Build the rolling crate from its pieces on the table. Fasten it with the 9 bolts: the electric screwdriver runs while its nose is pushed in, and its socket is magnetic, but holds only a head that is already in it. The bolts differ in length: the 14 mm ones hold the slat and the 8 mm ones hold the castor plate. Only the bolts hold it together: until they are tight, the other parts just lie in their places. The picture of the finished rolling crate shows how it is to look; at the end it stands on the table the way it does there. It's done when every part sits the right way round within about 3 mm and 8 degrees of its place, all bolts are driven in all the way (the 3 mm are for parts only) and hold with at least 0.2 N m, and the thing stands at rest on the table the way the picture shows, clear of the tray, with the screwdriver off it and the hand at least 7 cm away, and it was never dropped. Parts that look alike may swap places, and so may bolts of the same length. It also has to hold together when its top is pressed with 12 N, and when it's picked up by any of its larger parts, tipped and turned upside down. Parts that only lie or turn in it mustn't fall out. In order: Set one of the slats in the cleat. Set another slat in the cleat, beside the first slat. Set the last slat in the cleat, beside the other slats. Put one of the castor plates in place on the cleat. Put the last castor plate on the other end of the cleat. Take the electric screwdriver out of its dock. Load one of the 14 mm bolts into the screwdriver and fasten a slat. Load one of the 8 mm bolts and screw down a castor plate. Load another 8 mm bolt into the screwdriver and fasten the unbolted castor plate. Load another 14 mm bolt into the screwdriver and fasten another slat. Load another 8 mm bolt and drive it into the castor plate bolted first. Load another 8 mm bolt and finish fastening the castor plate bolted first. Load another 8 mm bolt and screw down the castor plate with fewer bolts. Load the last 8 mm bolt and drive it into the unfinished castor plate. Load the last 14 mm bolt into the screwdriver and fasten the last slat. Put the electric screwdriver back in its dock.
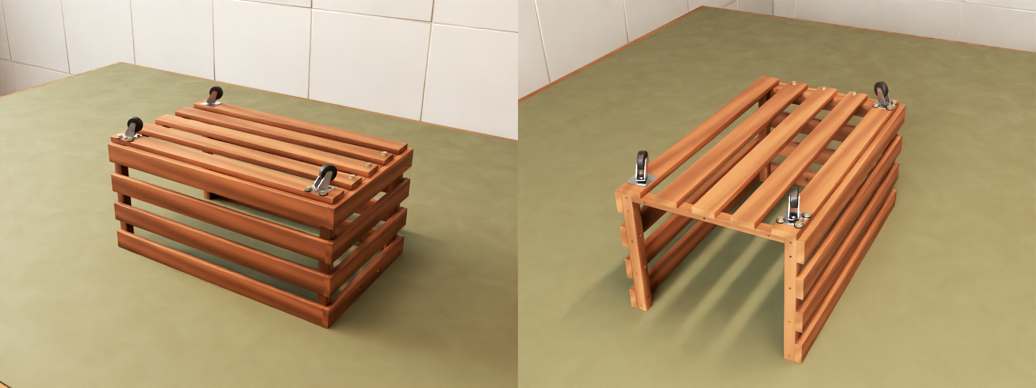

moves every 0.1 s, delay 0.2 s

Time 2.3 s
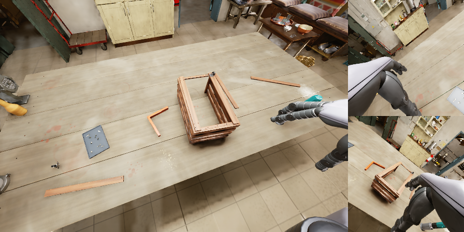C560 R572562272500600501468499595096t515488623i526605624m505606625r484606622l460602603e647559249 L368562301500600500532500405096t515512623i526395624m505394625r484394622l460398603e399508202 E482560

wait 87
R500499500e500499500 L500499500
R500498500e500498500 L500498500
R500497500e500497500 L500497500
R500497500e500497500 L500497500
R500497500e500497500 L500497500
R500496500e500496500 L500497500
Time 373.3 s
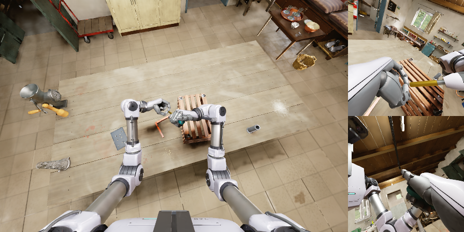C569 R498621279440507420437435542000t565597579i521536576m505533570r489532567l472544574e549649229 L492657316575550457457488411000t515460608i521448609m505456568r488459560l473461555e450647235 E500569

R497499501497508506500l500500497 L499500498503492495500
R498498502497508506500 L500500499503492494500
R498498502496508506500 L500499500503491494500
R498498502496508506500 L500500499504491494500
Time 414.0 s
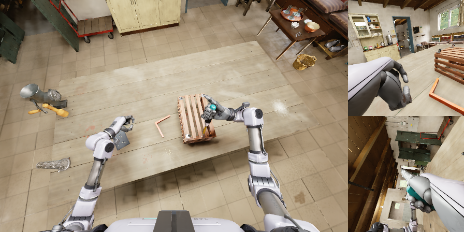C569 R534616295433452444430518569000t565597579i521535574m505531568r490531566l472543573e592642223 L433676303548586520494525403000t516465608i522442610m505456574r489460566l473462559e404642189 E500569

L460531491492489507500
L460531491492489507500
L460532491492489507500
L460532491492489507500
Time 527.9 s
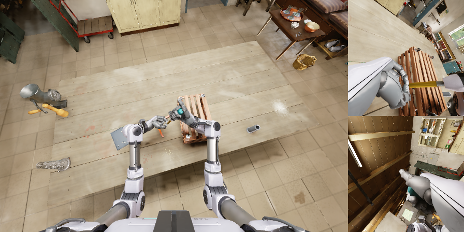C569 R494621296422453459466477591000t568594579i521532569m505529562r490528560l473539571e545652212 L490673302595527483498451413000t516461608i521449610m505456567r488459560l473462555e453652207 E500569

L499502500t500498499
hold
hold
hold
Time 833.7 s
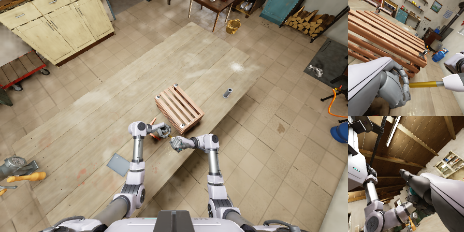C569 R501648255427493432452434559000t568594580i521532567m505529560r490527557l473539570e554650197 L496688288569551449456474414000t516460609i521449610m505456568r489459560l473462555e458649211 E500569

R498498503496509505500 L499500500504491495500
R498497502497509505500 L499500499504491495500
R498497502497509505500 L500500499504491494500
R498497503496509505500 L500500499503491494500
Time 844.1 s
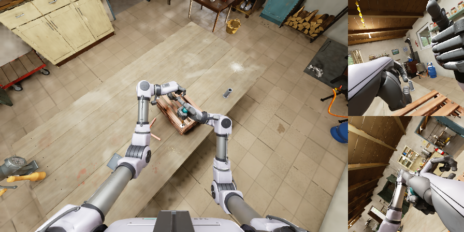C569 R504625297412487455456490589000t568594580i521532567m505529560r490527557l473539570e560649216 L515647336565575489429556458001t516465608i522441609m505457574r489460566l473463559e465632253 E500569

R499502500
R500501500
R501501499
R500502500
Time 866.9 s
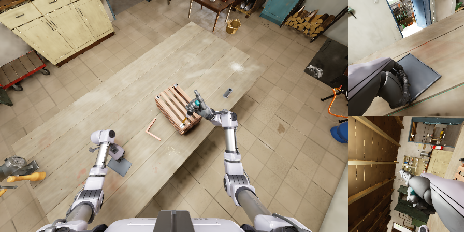C569 R520623309422450462458497591000t568594580i521532567m505529560r490527557l473539570e574647223 L406714253487598484423500564000t516461608i521449610m505457574r489460566l473463559e415643207 E500569

Lm500500497r500500497l500500498
hold
Lm500500497r500500497l500500498
Lm500500497r500499498l500499498
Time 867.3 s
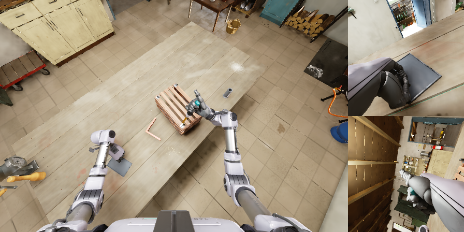C569 R520623309422450462458497591000t568594580i521532567m505529560r490527557l473539570e574647223 L406714253487598484423500564000t516461608i521449610m505456572r489460564l473462558e415643207 E500569

Lr500499498
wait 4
L500500500t500498499
L500498500i500503498m500500499r500500499l500500499
L500496500
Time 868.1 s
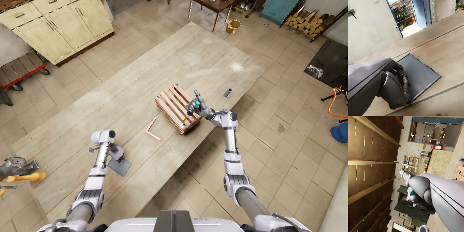C569 R520623309422450462458497591000t568594580i521532567m505529560r490527557l473539570e574647223 L406715253487598484423500564000t516461608i521449610m505456569r489459561l473462556e415643207 E500569

L500494500
L500492500
L500491500
L500493500500499500500
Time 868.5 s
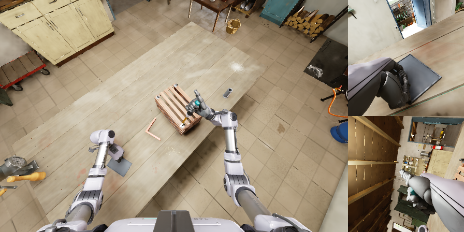C569 R520623309422450462458497591000t568594580i521532567m505529560r490527557l473539570e574647223 L406713253487598484423500564000t515461608i521450610m505456568r489459560l473462555e415643206 E500569

hold
hold
Lt501498499
hold
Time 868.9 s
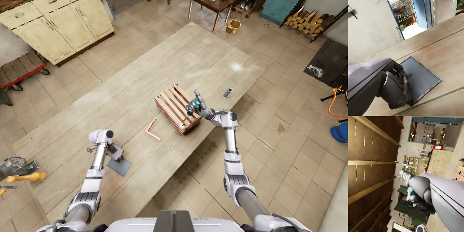C569 R520623309422450462458497591000t568594580i521532567m505529560r490527557l473539570e574647223 L406710253487598484422500563000t515461608i521450610m505456568r489459560l473462555e413642205 E500569

hold
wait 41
R500498500 L501499501500499500500
R501495501 L506496503500496501500t502497499
R502491501 L512493507500491503500
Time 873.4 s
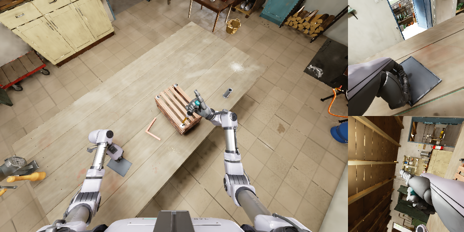C569 R520623309422450462458497591000t568594580i521532567m505529560r490527557l473539570e574647223 L406710253487598484422500563000t515461608i521450610m505456568r489459560l473462555e413642205 E500569

R502484499502500500500 L522492512498485504500
R500477494504500501500 L530492516497479505500
R495473486507500501500 L536492519496475506500
R490475477510499501500 L539494519495473506500
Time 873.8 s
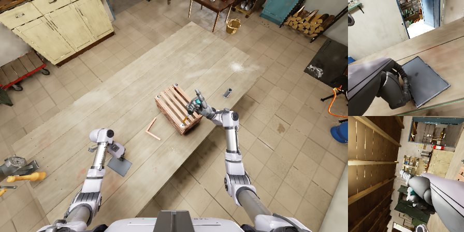C569 R521620309422451462458496591000t568594580i521532567m505529560r490527557l473539570e575646223 L411708256485597481415497552000t516461608i521449610m505456568r489459560l473462555e415643205 E500569

R487483469513499501500 L540497520494472505500
R486494466515499501500 L540498520493472504500
R484505464516499502500 L540498520492472503500
R485514466515499502500 L540498519491472502500
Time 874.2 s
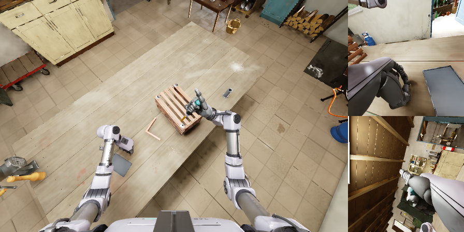C569 R518610300423455455458483589000t568594580i521532567m505529560r490527557l473539570e574648219 L427705263487594469402492517000t516461608i521449610m505456568r489459560l473462555e423646209 E500569

R486523468514499501500 L539497520491472501500
R488529472513499501500 L538497520491473500500
R488532474512499501500 L538497521490473500500
R489533475512499500500 L538496522489473499500
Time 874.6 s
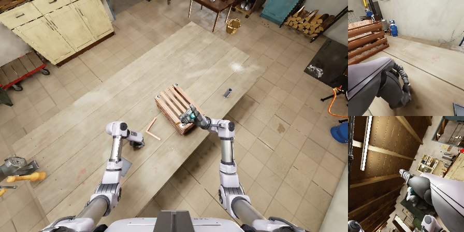C569 R511616284425464445457463583000t568594580i521532567m505529560r490527557l473539570e567649210 L445704271500588453404487477000t516461608i521449610m505456568r489459560l473462555e433648213 E500569

R490533476512499500500 L539495521488474498500
R491534476512499501500 L539494522488474497500
R490536476511499501500 L540496522487473496500
R490536476511499500500 L539499520487475495500t500497499
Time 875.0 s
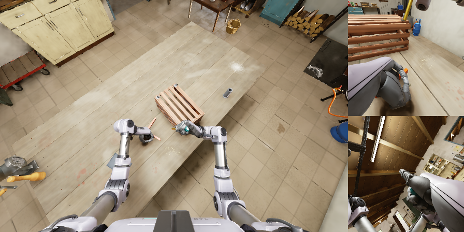C569 R507630273426472439458449575000t568594580i521532567m505529560r490527557l473539570e561650205 L462702280521579443420481444000t516461608i521449610m505456568r489459560l473462555e442649217 E500569

R490534478511499500500 L537501518487477495500
R491532480510499500500 L534501516488480495500
R492526484509499500500 L527498509492485496500
R494519488507499500500 L519494503495490497500
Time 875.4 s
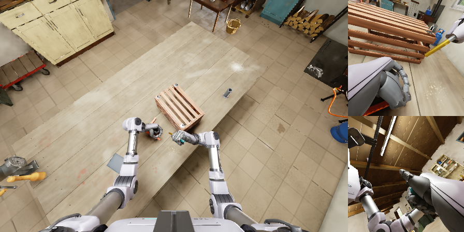C569 R502645262427480435458438566000t568594580i521532567m505529560r490527557l473539570e556650202 L480701289548566441443472423000t516461608i521449610m505456568r489459560l473462555e450648221 E500569

R497510494 L512492498
R499504498502500500500 L506491497499498499500
L504493497500499500500
L502496498
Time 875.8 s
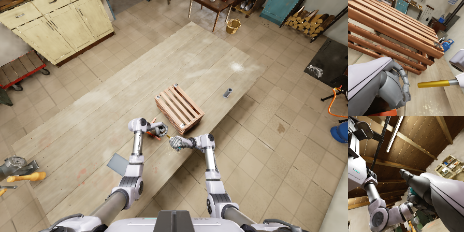C569 R500654257428485433458432560000t568594580i521532567m505529560r490527557l473539570e553650202 L490699291560558444454467417000t516461608i521449610m505456568r489459560l473462555e456648219 E500569

R501499500502500499500
hold
hold
hold
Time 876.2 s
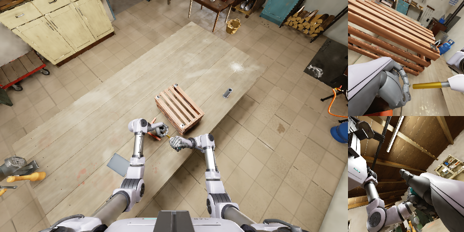C569 R500654257427486433458431559000t568594580i521532567m505529560r490527557l473539570e554650202 L491697290560558445455467417000t516461608i521449610m505456568r489459560l473462555e457648218 E500569

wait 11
Li500503499
hold
hold
L501500499
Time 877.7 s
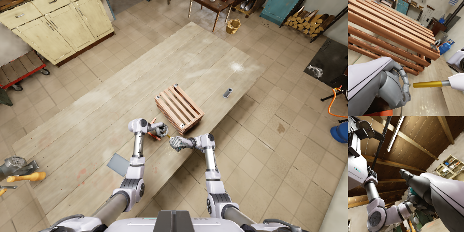C569 R500654257427486433458431559000t568594580i521532567m505529560r490527557l473539570e554650202 L491697290560558445455467417000t516461608i521449610m505456568r489459560l473462555e457648218 E500569

L502499498
L502498498
L502497498
L501497499
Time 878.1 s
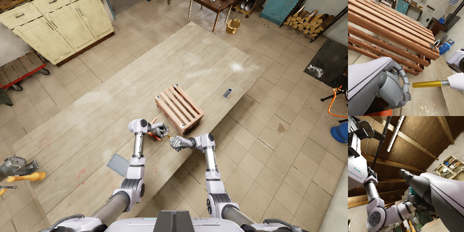C569 R500654257427486433458431559000t568594580i521532567m505529560r490527557l473539570e554650202 L491697290560558445455467417000t516461608i521450610m505456568r489459560l473462555e457648217 E500569

L501498499
L501498500
L501498500
L501498500
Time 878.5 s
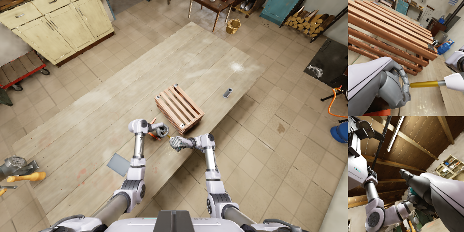C569 R500654257427486433458431559000t568594580i521532567m505529560r490527557l473539570e554650202 L492696289560558445455467417000t515461608i521450610m505456568r489459560l473462555e458648216 E500569

L502498500
R499499501499502502500 L502498499501498498500
R499498502497506504500 L501498499503494496500t502498499
R498498502496508505500 L500499499504492495500i500503498
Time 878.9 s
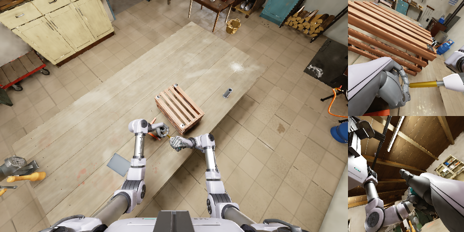C569 R500654257427487433458431559000t568594580i521532567m505529560r490527557l473539570e554650202 L492695289560558445455467417000t515461608i521450610m505456568r489459560l473462555e459648216 E500569

R498498502496508505500 L500500498504491495500
R497498503496508505500 L499499499505491495500
R497498503496508505500 L499500499505491495500
R498498502496509506500 L499500498505491495500
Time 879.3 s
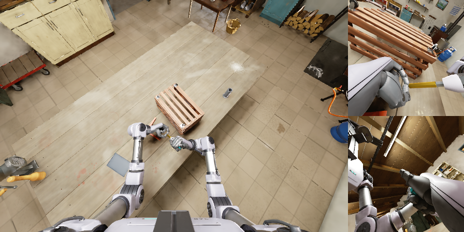C569 R499653258422479441469432566000t568594580i521532567m505529560r490527557l473539570e554650199 L492695289569556454462474411000t515460608i521449610m505456568r489459560l473462555e457649210 E500569

R499497503496509506500 L500499499504491495500
R498497503495508505500 L500500499504491495500
R498497504495508505500 L500500498505491494500
R499498504496508506500 L499500499505491494500
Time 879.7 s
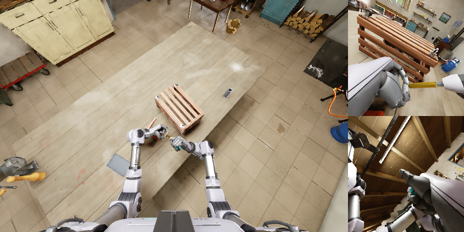C569 R498652260417469454483435574000t568594580i521532567m505529560r490527557l473539570e553649194 L492694289578554467472482406000t515460608i521449610m505456568r489459560l473462555e455650203 E500569

R499498504496508506500 L499500498504491495500
R498497505496509505500 L500499499505490495500
R499498503496509505500 L500499498505491495500
R500499502497506504500 L500500498503493496500i500504497
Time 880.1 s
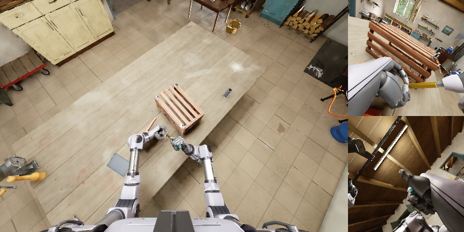C569 R498650262414460467498439579000t568594580i521532567m505529560r490527557l473539570e551648190 L492695290585549481484490402000t515460608i521449610m505456568r489459560l473462555e453650196 E500569

hold
R499499501500500501500 L501499500501499499500t501498499
hold
L500500500
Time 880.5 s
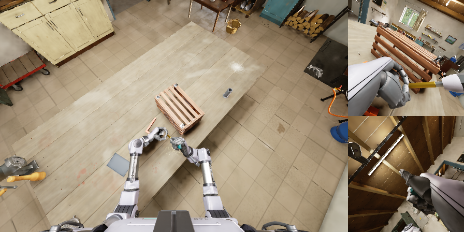C569 R498649263414455477508443582000t568594580i521532567m505529560r490527557l473539570e550648188 L493694290589545492493495400000t515461608i521449610m505456568r489459560l473462555e453649192 E500569

R500500500 L500501500
L499502501
L498503502i500503498
L498504503
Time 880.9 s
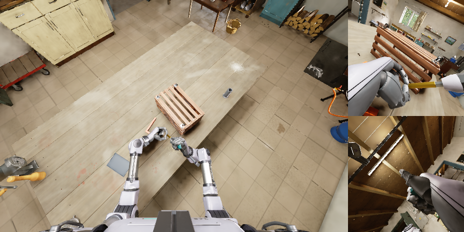C569 R498649263414455477508443582000t568594580i521532567m505529560r490527557l473539570e549648187 L493694290589545492493496400000t515461608i521449610m505456568r489459560l473462555e453649192 E500569

L499504502
hold
L499501500
hold
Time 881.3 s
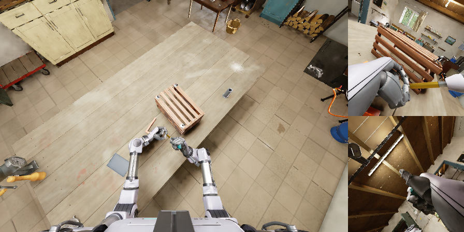C569 R498649263414454477508443582000t568594580i521532567m505529560r490527557l473539570e549648188 L492696291589545492493496400000t515461608i521450609m505456568r489459560l473462555e452649193 E500569

hold
Li500502499
hold
hold
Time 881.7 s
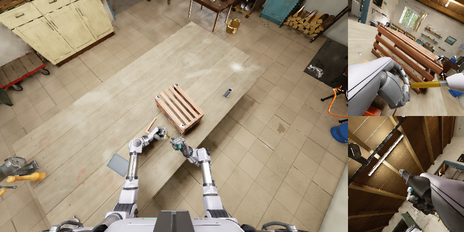C569 R498649263414454477508443582000t568594580i521532567m505529560r490527557l473539570e549648188 L492696291589545492493496400000t515461608i521450609m505456568r489459560l473462555e452649193 E500569

hold
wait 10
L500499500499500500500
L500498499496499498500t501497499
L500498499495499497500
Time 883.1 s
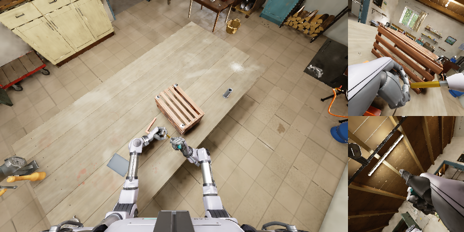C569 R498649263414454477508443582000t568594580i521532567m505529560r490527557l473539570e549648188 L492696291589545492493496400000t515461608i521450609m505456568r489459560l473462555e452649193 E500569

L500498499
L500498499
hold
L501499499
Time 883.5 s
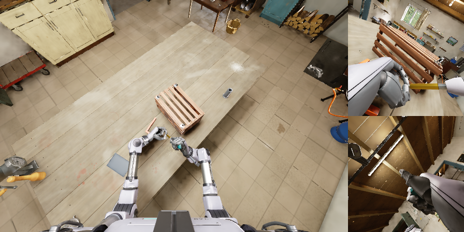C569 R498649263414454477508443582000t568594580i521532567m505529560r490527557l473539570e549648188 L492695290590542491494491401000t515460608i521450610m505456568r489459560l473462555e452649193 E500569

L501498500
R500500499501499499500 L501498500499502501500
R500501498503495497500 L500498500497505503500
R500501498504492495500 L501498501496507504500
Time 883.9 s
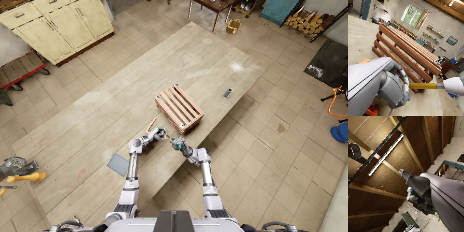C569 R498649263414454476508443582000t568594580i521532567m505529560r490527557l473539570e549648188 L492695290590542490493491401000t515460608i521450610m505456568r489459560l473462555e452649192 E500569

R501502498505491494500 L501499502496509505500
R501502497505491494500 L501499502496509505500
R501502497505491495500 L500499501495509505500t501498498
R501501497505491495500 L500499501495509505500i500502499
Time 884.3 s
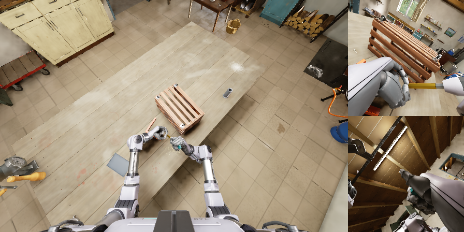C569 R498651261415462465495438579000t568594580i521532566m505529560r490527557l473539570e551648191 L492694289586547478483485403000t515460608i521450610m505456568r489459560l473462555e453650197 E500569

R501501498504491495500 L500499502496509506500
R501502498505492494500 L501500501496509506500
R502503497505492494500 L501500501496509505500
R502503497505491494500 L500499501496509505500
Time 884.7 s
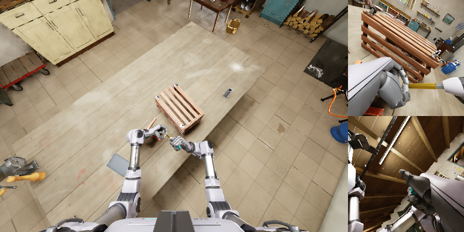C569 R498652260418470451481435573000t568594580i521532566m505529560r490527557l473539570e553649195 L492694289578552464472477407000t515460608i521450610m505456568r489459560l473462555e454650203 E500569

R502502498505491494500 L500499501495509505500
R502502499505492494500 L501499502495509505500
R502502498505491494500 L501500501496509505500
R502502498504493495500 L501500500497507505500
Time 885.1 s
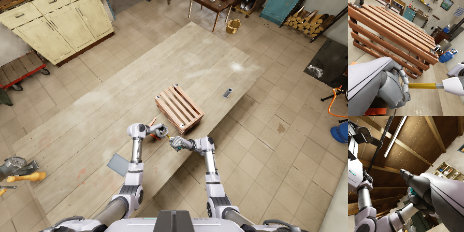C569 R499653258423480440467432565000t568594580i521532566m505529560r490527557l473539570e553650199 L492694289569554451463468413000t515460608i521450610m505456568r489459560l473462555e456649211 E500569

L500499501498504503500
R500500499501499499500
hold
L499500500
